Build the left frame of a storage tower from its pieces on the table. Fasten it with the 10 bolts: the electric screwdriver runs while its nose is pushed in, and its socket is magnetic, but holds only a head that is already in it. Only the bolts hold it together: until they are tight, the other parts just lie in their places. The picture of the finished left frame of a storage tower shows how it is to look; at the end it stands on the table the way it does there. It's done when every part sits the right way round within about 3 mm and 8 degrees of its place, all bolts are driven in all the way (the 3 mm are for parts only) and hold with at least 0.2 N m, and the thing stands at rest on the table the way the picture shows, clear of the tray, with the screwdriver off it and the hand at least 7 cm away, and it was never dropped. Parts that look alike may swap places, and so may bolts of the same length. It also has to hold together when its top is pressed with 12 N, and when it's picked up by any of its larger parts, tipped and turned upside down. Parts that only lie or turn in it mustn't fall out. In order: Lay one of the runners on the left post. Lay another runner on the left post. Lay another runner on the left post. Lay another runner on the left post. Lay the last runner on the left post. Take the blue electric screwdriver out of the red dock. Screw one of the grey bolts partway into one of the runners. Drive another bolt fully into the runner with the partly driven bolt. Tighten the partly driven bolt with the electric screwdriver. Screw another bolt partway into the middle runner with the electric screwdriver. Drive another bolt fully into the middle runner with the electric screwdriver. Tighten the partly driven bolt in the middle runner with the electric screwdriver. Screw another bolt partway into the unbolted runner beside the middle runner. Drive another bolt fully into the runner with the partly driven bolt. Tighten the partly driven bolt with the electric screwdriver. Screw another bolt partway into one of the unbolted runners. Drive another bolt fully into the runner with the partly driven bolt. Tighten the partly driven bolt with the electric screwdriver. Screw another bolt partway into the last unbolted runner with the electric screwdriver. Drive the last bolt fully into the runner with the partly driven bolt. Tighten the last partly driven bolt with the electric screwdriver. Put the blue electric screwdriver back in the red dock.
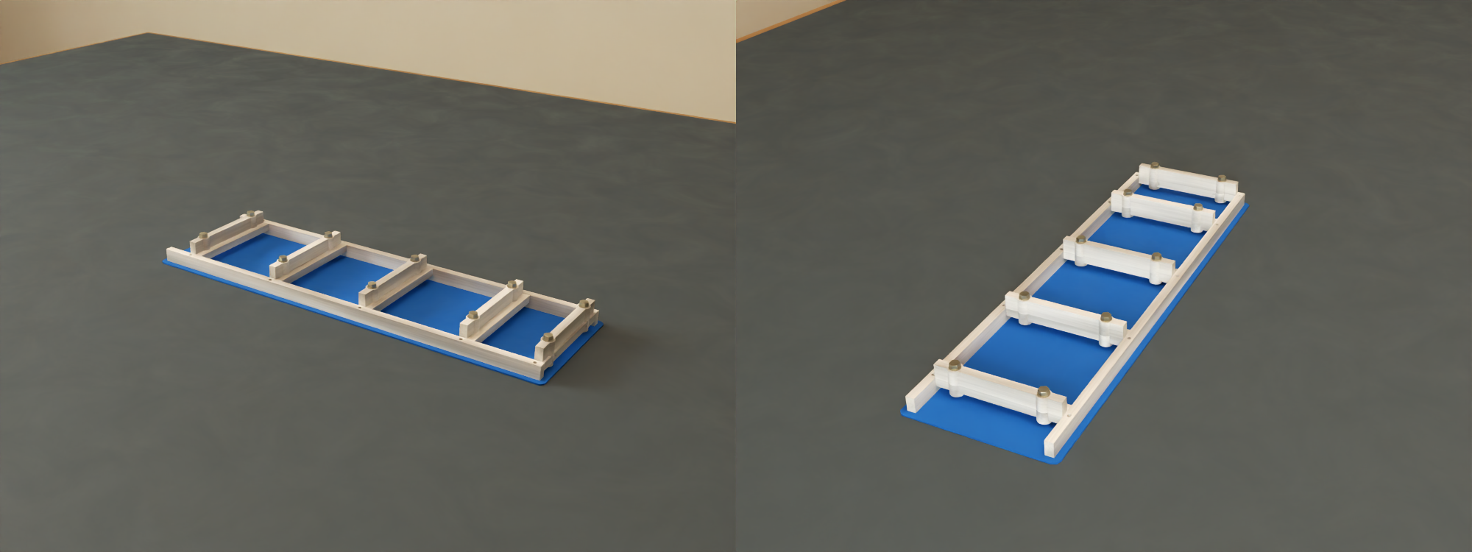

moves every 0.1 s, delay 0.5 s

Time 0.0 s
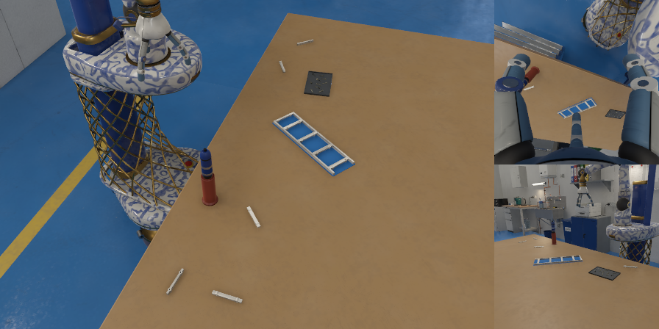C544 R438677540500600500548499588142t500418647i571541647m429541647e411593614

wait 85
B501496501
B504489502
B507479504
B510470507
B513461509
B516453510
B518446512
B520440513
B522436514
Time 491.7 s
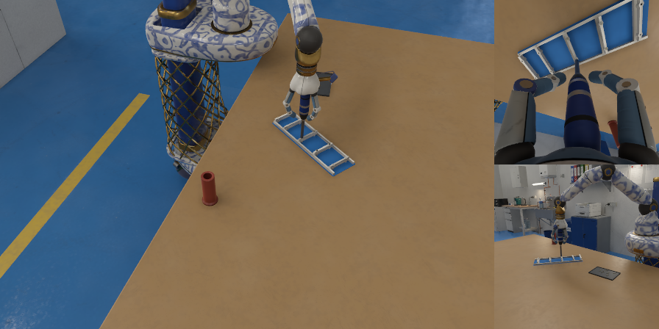C544 R544728544499600497467496406040t500473646i526515647m476514647e526626614

Rt500504500i496498500
Rt500504501i499500500m505498500
Rt500499500m505497500
Rm505497500
R500502501t500507498i492495497m506496497
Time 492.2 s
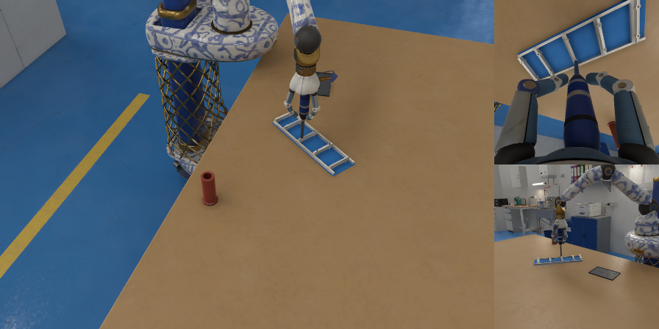C544 R545728544501600496467497406030t500477646i521512647m480511647e525625614

R501499501t500519492i477487488m521488486
R501499501t500529484i466480476m532482473
Rt500531481i463478471m535480468
Rt500530481
Rm534481469
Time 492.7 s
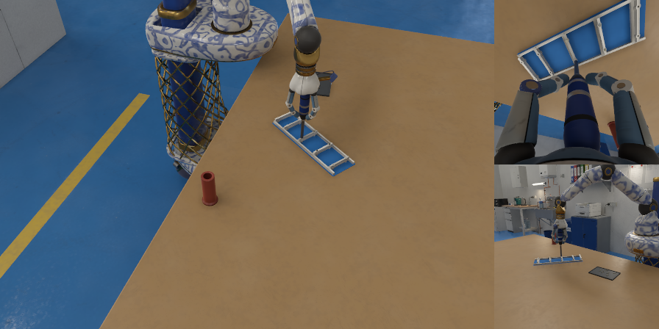C544 R545728544501600496467497406026t500478647i521512647m485508648e525625614

Ri464478471
hold
R500501500
R501501501499500501500m535481470
R505501504497500504500
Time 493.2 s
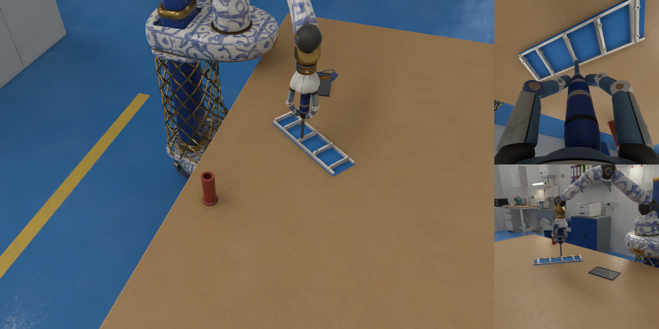C544 R545727544501600496467497406020t500482646i519512646m487507646e525625614

R509501507494500508500
R514502510491500513500
R517503512489500516500
R518504513488500517500i464477470m535482470
R518505513488500517500
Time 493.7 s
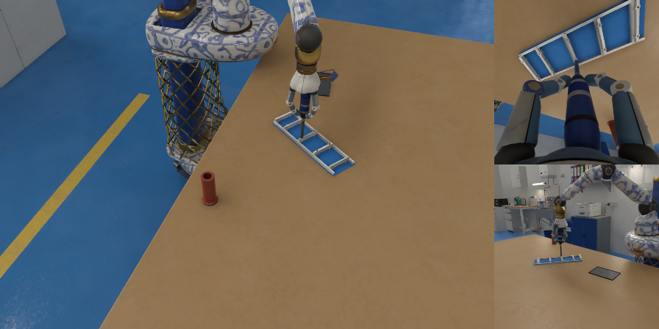C544 R545727545500600496467496406020t500482646i519512646m487507646e525625615

R518505513488500517500
R516504511489500515500
R510502507493500509500
R504500503497500504500
Ri463477470m534482471
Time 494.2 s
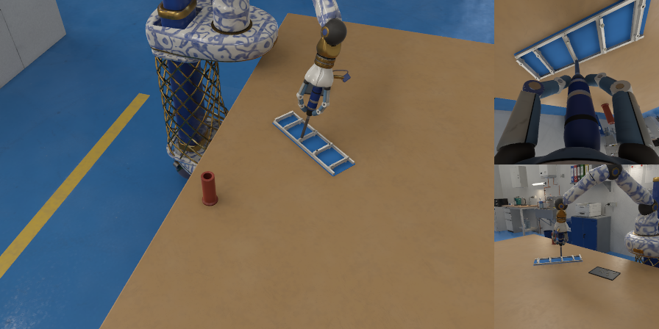C544 R552728549476595480471473408020t500483646i519512646m487508646e539626625

hold
hold
hold
Rm535483471
hold
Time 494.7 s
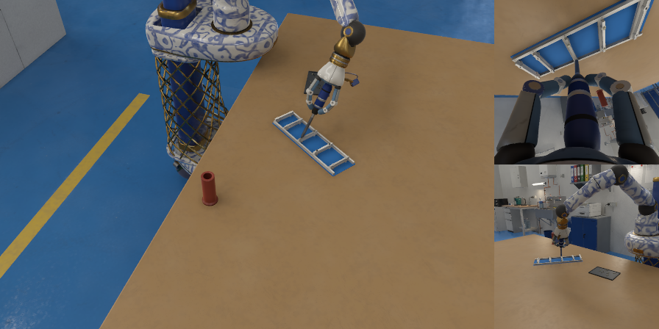C544 R557730553460586469477458412020t500482646i519512646m487508646e553634635

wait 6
R500496500
R500492500m535484471
R500491500e501491501
R500494500
Ri463477469
hold
hold
Rm535484472
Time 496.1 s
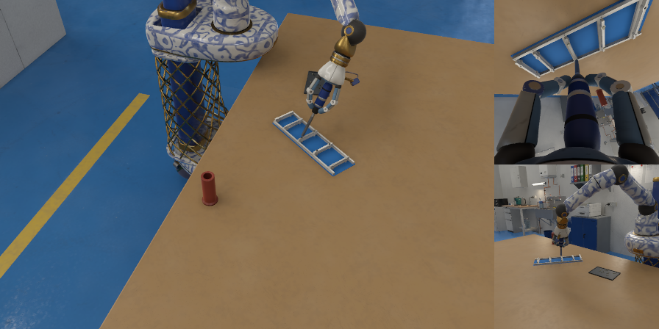C544 R557728553459586469477458412020t500483646i519512646m487508646e552634636

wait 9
Rm535485472
hold
R500499501500500499500
R501497502501501498500
R502495502503502495500
R502492501505503490500
R500490500508505486500i463476469m535485473
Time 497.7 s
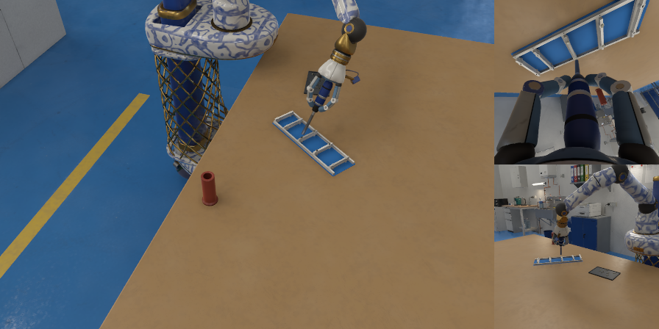C544 R557727553459586469477458412020t500483646i519513646m487508646e553632636

R496489497511507482500
R495491495513507480500
R493494494512507480500m534485473
R494498495511506483500
R496501497508505488500
